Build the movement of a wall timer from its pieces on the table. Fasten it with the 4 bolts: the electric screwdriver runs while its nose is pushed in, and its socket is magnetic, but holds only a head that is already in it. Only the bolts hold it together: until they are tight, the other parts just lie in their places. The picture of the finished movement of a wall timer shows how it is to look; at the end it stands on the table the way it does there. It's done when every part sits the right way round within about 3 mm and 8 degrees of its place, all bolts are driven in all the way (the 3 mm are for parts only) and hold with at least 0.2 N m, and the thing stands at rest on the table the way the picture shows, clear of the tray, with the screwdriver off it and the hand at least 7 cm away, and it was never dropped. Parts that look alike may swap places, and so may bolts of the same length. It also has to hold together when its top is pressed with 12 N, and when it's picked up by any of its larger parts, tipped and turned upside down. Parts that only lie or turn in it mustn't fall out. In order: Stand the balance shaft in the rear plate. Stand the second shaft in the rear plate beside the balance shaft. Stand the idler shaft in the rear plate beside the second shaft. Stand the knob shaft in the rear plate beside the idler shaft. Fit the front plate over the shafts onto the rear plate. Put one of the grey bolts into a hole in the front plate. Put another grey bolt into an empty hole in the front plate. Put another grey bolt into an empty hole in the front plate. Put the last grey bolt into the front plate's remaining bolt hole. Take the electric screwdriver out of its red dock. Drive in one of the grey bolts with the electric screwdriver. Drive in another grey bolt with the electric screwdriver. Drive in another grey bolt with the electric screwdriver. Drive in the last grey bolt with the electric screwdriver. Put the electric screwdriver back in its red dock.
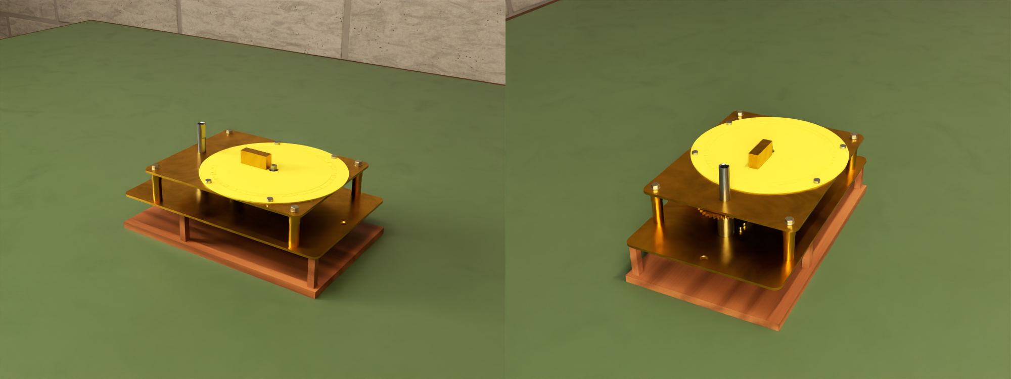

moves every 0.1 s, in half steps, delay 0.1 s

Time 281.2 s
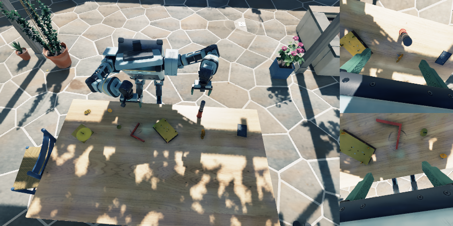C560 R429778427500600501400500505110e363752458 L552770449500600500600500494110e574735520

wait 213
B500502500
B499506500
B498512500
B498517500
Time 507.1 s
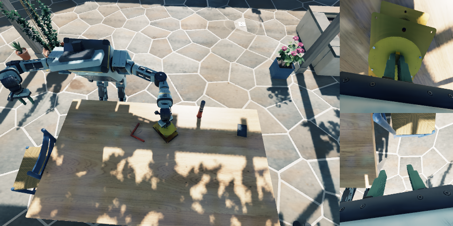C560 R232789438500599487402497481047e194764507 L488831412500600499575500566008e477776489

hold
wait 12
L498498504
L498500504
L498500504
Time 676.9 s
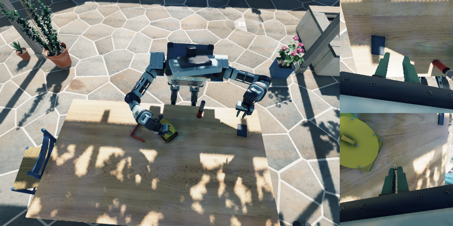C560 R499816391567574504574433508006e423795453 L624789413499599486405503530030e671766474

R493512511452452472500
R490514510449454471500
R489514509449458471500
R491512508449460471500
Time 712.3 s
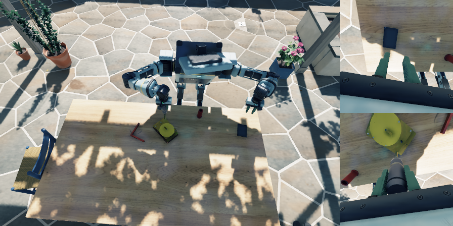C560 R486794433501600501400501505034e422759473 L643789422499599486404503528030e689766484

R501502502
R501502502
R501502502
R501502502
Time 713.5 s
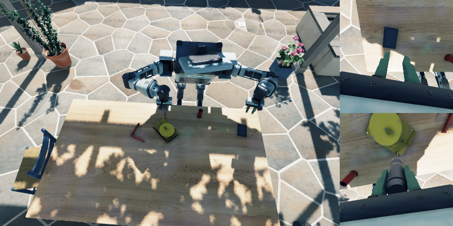C560 R487796433501600500400501505034e422760473 L643789423499599486404503528030e689766484

R502510499
hold
R500508500
R500508500
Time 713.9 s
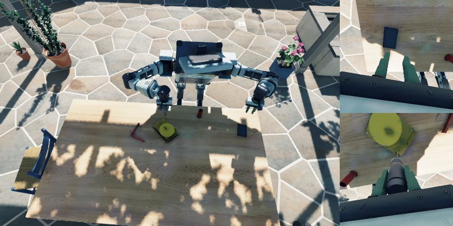C560 R487797433500600501400500505034e422760472 L643789423499599486404503528030e689766484

hold
hold
R502510499
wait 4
R500510500
hold
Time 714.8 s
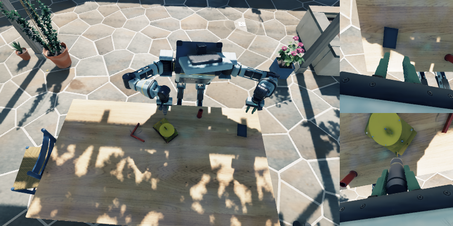C560 R487797433500600501400500505034e423760472 L643789423499599486404503528030e689766484

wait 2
R499512498
hold
R500512500
R499500498500500500500
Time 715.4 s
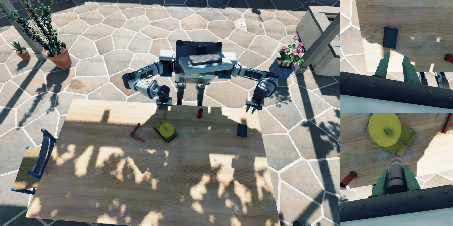C560 R487797433500600500400500506034e422760472 L643789423499599486404503528030e689766484

R500500500502500499500
hold
hold
hold
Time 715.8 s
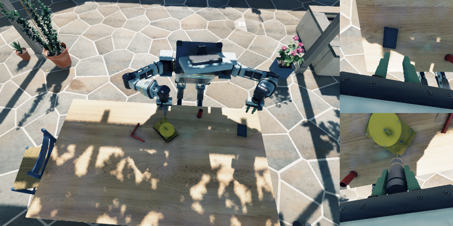C560 R487796433500600500400500505034e423760472 L643789423499599486404503528030e689766484

hold
hold
R501506502
hold
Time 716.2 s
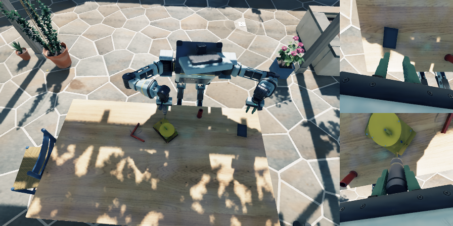C560 R487796433500600500400500506034e423760472 L643789423499599486404503528030e689766484

R499504503
R499500503
R501496502
R501496502
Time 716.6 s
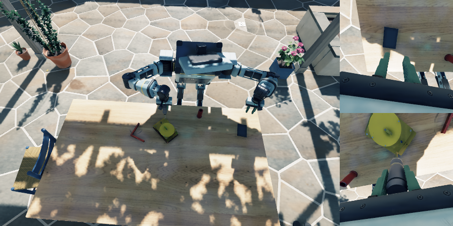C560 R487796433500600500400500505034e422759472 L643789423499599486404503528030e689766484

R503498501
R504500502
R504502502
R500502504
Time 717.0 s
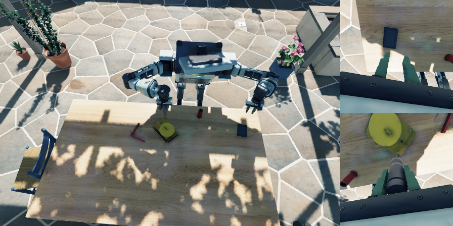C560 R487796433499600500400499506034e423759472 L643789423499599486404503528030e689766484

hold
R497504502
hold
R499504498503500498500
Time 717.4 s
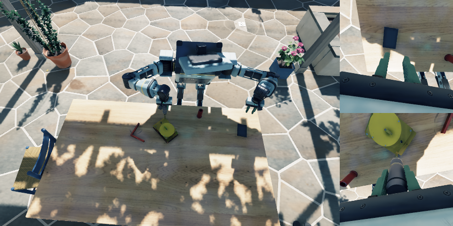C560 R487796433500600500400500505034e422760473 L643789423499599486404503528030e689766484

hold
R502504499
hold
R504504500
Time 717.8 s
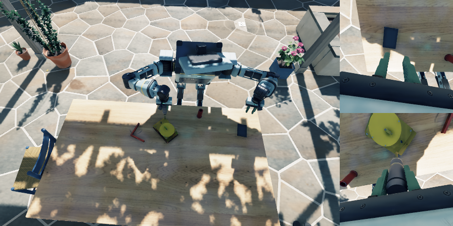C560 R487796433500600500400500505034e422760472 L643789423499599486404503528030e689766484

hold
R504504502
R502504503
R499506503
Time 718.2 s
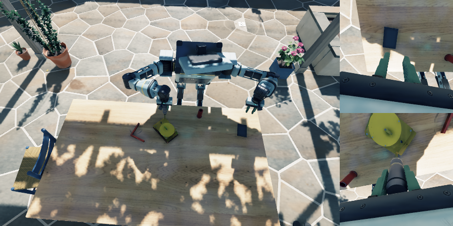C560 R487796433499600500400499505034e423760472 L643789423499599486404503528030e689766484

hold
R498504501
R497504499
hold
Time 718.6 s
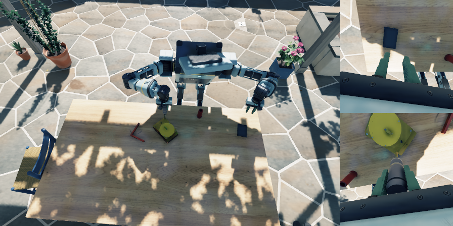C560 R486796433500600500400500505034e422760473 L643789423499599486404503528030e689766484

R500506500
hold
R503506501
R503508501
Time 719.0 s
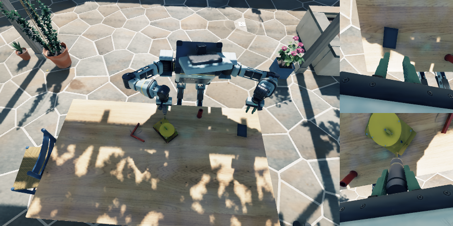C560 R487796433500600500400500505034e422760472 L643789423499599486404503528030e689766484

hold
R501506502
hold
R499504503
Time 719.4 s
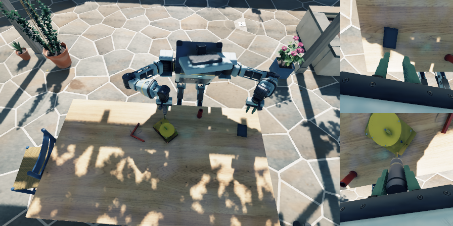C560 R487797433500600500400500505034e422760472 L643789423499599486404503528030e689766484

hold
hold
R501506502
hold
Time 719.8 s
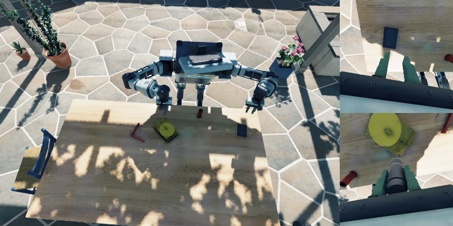C560 R487796433500600500400500505034e422760473 L643789423499599486404503528030e689766484

hold
hold
hold
R500508500
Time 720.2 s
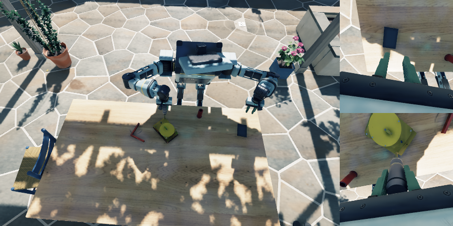C560 R487796433500600500400500505034e422760473 L643789423499599486404503528030e689766484

R500512500
R501512502
R501512502
R501514502
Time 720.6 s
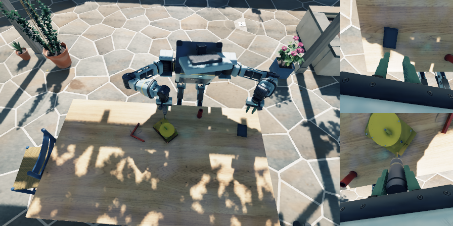C560 R487797433500600500400500505034e422760473 L643789423499599486404503528030e689766484

hold
R501516502
R500516500
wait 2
R501516502
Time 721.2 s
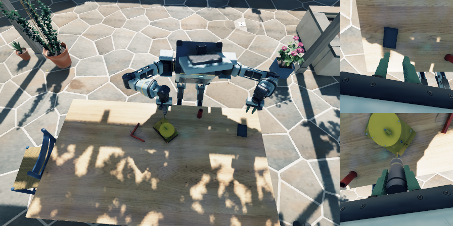C560 R487797433500600500400500505034e422760472 L643789423499599486404503528030e689766484

hold
R501518502
hold
hold
R500498500502500499500
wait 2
